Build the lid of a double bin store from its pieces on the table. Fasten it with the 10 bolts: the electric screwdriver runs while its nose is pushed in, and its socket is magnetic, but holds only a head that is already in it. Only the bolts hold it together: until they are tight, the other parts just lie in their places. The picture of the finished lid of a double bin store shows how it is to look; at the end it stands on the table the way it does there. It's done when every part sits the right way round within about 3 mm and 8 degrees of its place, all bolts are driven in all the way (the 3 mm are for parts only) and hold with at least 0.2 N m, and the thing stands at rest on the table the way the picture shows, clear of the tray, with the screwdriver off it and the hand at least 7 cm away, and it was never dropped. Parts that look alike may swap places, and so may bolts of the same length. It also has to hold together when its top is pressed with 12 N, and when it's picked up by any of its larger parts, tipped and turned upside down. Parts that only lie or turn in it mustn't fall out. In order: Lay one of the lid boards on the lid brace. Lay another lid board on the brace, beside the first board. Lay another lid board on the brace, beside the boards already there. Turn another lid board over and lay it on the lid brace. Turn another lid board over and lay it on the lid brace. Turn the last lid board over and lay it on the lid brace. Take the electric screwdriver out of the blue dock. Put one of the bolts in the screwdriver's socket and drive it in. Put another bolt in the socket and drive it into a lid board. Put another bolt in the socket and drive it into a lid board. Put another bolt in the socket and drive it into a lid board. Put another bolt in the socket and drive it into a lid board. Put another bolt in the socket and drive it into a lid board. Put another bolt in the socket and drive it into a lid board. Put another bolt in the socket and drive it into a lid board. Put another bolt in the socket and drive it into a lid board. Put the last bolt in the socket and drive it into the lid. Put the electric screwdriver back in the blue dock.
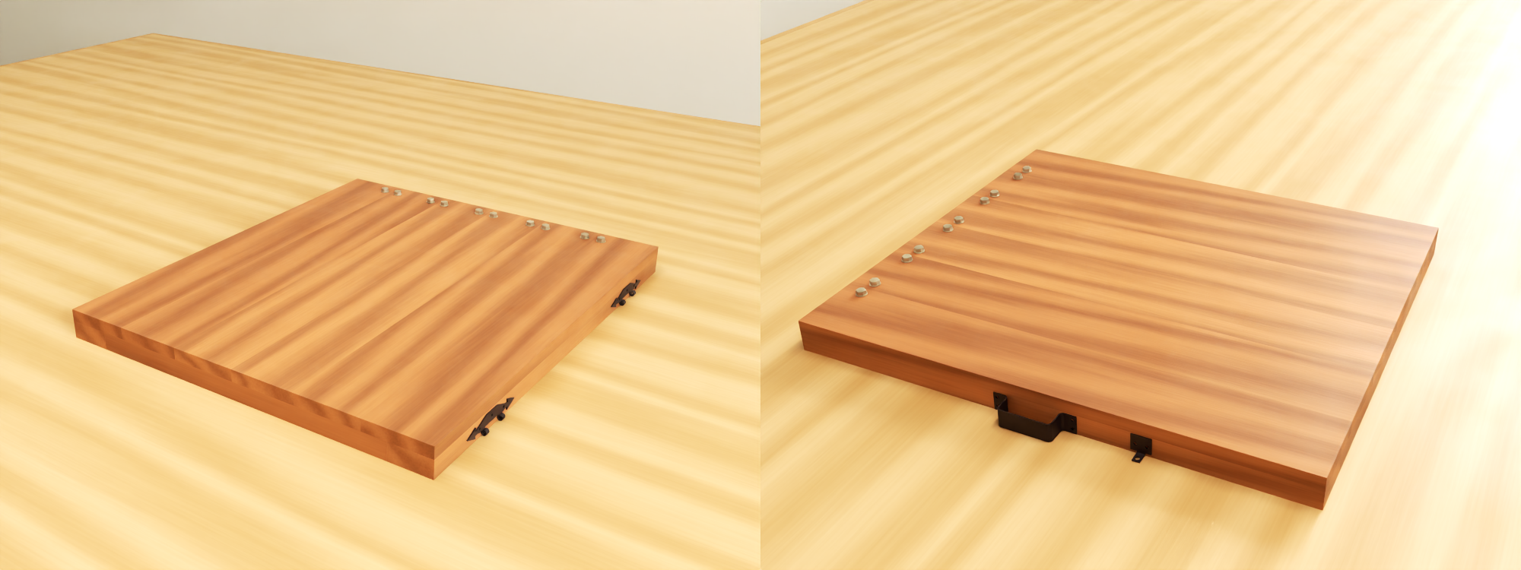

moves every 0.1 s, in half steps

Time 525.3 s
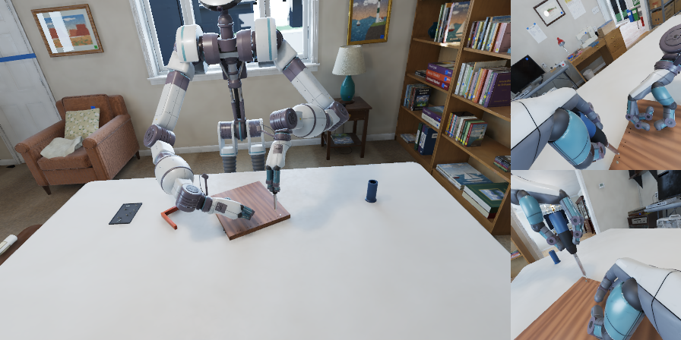C529 R478677483551565557575499434000t524543633i527573636m508554593e374622563 L507646479498600498521503598021t522463653i534421654m509423654e588621590

R540508498484482514500 L507508496502500498500
R538510498486484511500
R530512498490486510500
R527512500491490508500
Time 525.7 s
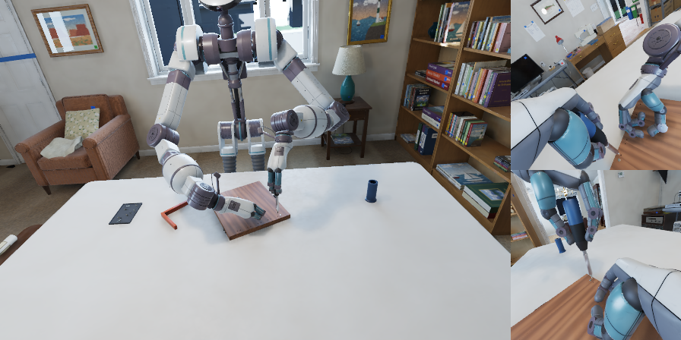C529 R485680483538574556583500444000t524543633i527573636m508554593e381619557 L508647479499600498521502598021t522463653i534421654m509423654e588621589

R516510499495494505500
R510508500497496503500
R504504501
hold
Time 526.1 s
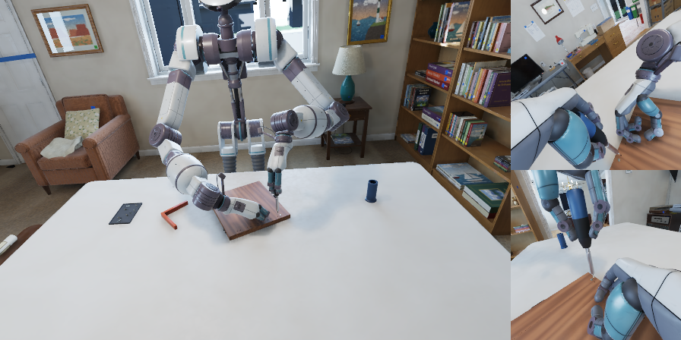C529 R488682482534577555585500447000t524543633i527573636m508554593e384619555 L508647479499600498521502598021t522463653i534421654m509423654e588621589

R500500500
hold
R500500500
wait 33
L500500500
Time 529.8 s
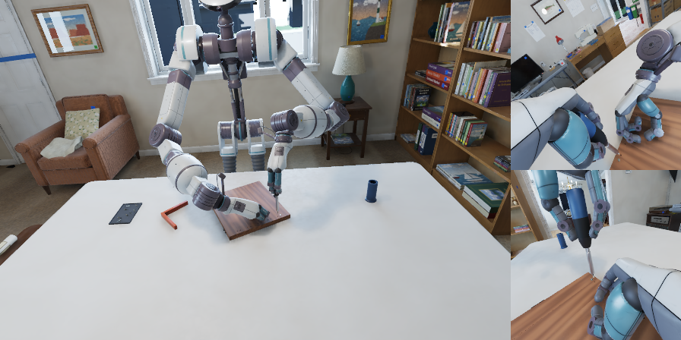C529 R488682482534577554585500447000t524543633i527573636m508554593e384619555 L508647479499600498521502598021t522463653i534421654m509423654e588621589

L500504500
L500508500
L500508500
L500508500
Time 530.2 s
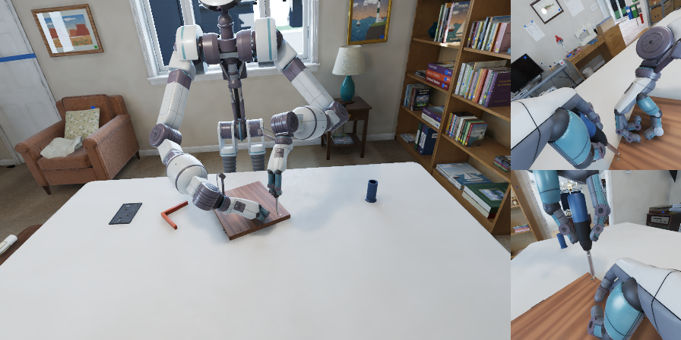C529 R488682482534577554585500447000t524543633i527573636m508554593e384619555 L508649478499600498521502598021t522463653i534421654m509423654e588622590

L500508500
L498510500
L498510500
L500510500e504496501
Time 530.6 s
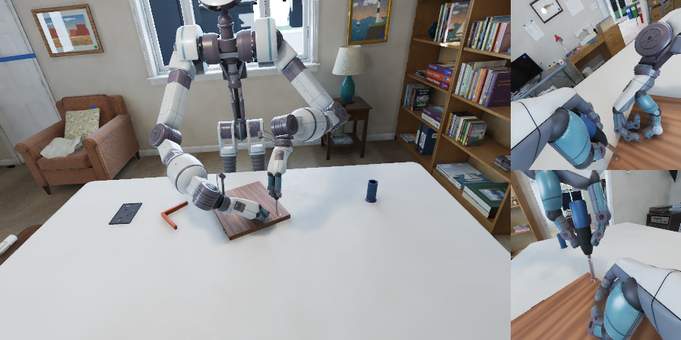C529 R488682482534577554585500447000t524543633i527573636m508554593e384619555 L508652479499600498521502598021t522463653i534421654m509423654e587622591

L502508500
L502508500
L500510500
L500508500
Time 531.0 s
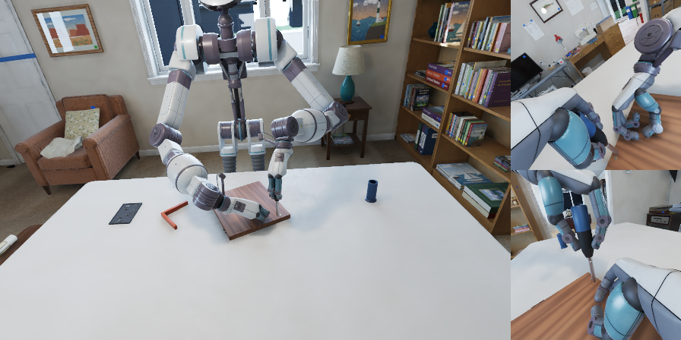C529 R488682482534577554585500447000t524543633i527573636m508554593e384619555 L508654478499600498521502598021t522463653i534421654m509423654e588622591

L500498500
hold
hold
hold
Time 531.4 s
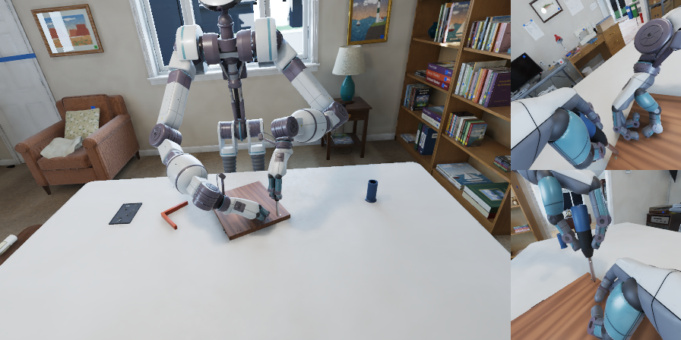C529 R488682482534577554585500447000t524543633i527573636m508554593e384619555 L508654478499600498521502598021t522463653i534421654m509423654e588622591

hold
hold
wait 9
L500500500
L500504500
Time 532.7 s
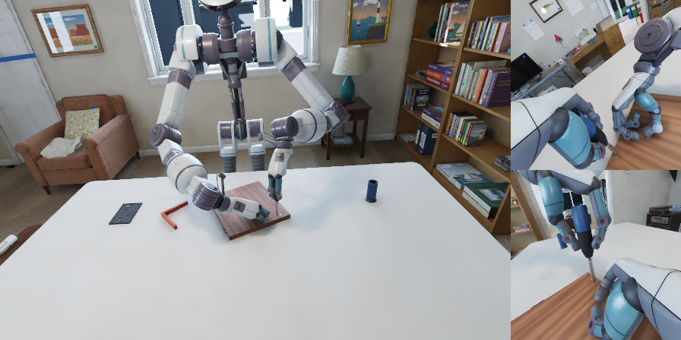C529 R488682482534577554585500447000t524543633i527573636m508554593e384619555 L508654478499600498521502598021t522463653i534421654m509423654e588622591

L500510500
L500514502
L500516502
L500514500
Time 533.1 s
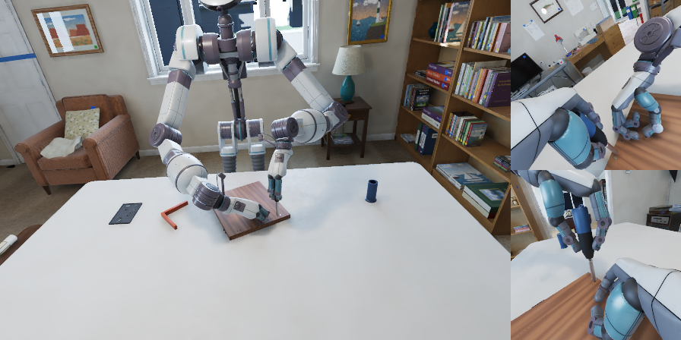C529 R488682483534577554585500447000t524543633i527573636m508554593e384619555 L508655478499600498521502598021t522463653i534421654m509423654e588622592

hold
hold
hold
hold
